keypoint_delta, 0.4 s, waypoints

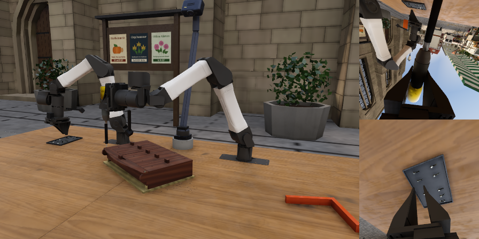R -597 330 1315, -9 100 -1, 84 7 -54, 21. L -285 143 976, -81 -1 59, -59 -1 -81, 29. Camera 368, 0 19 98, 100 -1 0

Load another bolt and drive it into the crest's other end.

R497511503507501504516499501 L500500500503500504497500496
